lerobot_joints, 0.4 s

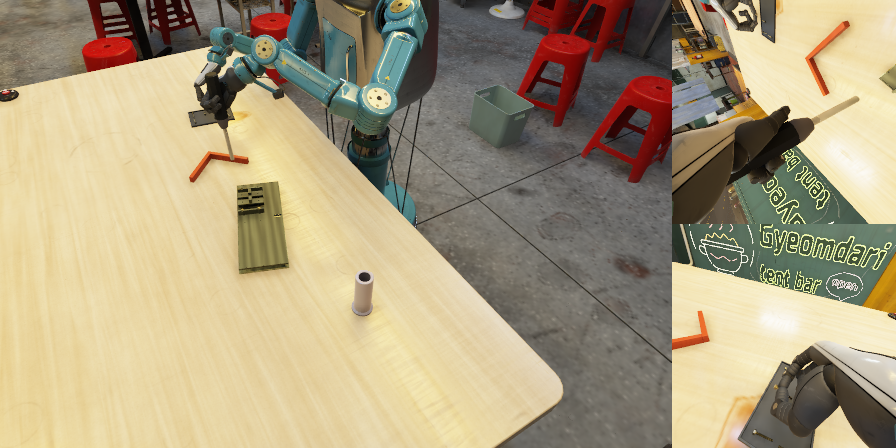R joints 22 12 0 109 29 -83 27, 521 -194 52, -4 49 -87, 98 -13 -12, 0, tips 18 39 106, 20 51 108, 7 45 63. L joints 70 42 -52 109 37 -66 -47, 645 209 255, 80 40 -44, -29 91 29, 0, tips 66 -96 78, 21 -32 74, 5 -29 65. Torso joints 255. Base. Camera 839 1181 833, -36 -61 -71, -87 50 1
{"right_j1.pos": 21.5, "right_j2.pos": 12.3, "right_j3.pos": -0.5, "right_j4.pos": 109.4, "right_j5.pos": 29.2, "right_j6.pos": -83.2, "right_j7.pos": 27.2, "right_grip.pos": 0, "right_thumb_x.pos": 17.9, "right_thumb_y.pos": 39.2, "right_thumb_z.pos": 106.4, "right_index_x.pos": 20.0, "right_index_y.pos": 51.3, "right_index_z.pos": 108.0, "right_middle_x.pos": 6.6, "right_middle_y.pos": 44.8, "right_middle_z.pos": 62.8, "left_j1.pos": 70.1, "left_j2.pos": 42.2, "left_j3.pos": -52.3, "left_j4.pos": 108.6, "left_j5.pos": 36.7, "left_j6.pos": -66.1, "left_j7.pos": -46.5, "left_grip.pos": 0, "left_thumb_x.pos": 66.5, "left_thumb_y.pos": -95.9, "left_thumb_z.pos": 78.0, "left_index_x.pos": 21.3, "left_index_y.pos": -32.2, "left_index_z.pos": 74.4, "left_middle_x.pos": 4.6, "left_middle_y.pos": -29.4, "left_middle_z.pos": 65.0, "t1.pos": 254.9, "forward.pos": 0.0, "left.pos": 0.0, "turn_left.pos": 0.0}

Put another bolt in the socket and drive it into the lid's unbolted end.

{"right_j1.pos": 22.6, "right_j2.pos": 13.8, "right_j3.pos": 0.3, "right_j4.pos": 102.1, "right_j5.pos": 43.9, "right_j6.pos": -77.5, "right_j7.pos": 24.0, "right_grip.pos": 0, "right_thumb_x.pos": 18.6, "right_thumb_y.pos": 43.2, "right_thumb_z.pos": 105.1, "right_index_x.pos": 19.6, "right_index_y.pos": 47.4, "right_index_z.pos": 104.9, "right_middle_x.pos": 6.6, "right_middle_y.pos": 44.9, "right_middle_z.pos": 63.3, "left_j1.pos": 67.3, "left_j2.pos": 36.1, "left_j3.pos": -50.3, "left_j4.pos": 113.6, "left_j5.pos": 26.7, "left_j6.pos": -74.1, "left_j7.pos": -28.7, "left_grip.pos": 0, "left_thumb_x.pos": 64.7, "left_thumb_y.pos": -95.6, "left_thumb_z.pos": 79.9, "left_index_x.pos": 21.5, "left_index_y.pos": -32.9, "left_index_z.pos": 65.9, "left_middle_x.pos": 5.3, "left_middle_y.pos": -34.9, "left_middle_z.pos": 57.4, "t1.pos": 254.4, "forward.pos": 0.1, "left.pos": 0.0, "turn_left.pos": 0.0}
